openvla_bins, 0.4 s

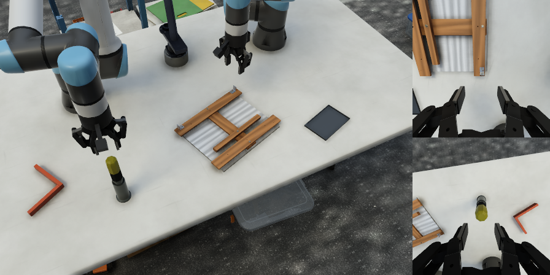R -266 20 1016, 1 63 78, -95 24 -18, 49. L 101 -261 1370, 2 62 78, -68 -57 46, 59. Camera 1073, -1 -62 -78

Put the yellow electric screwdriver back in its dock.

done
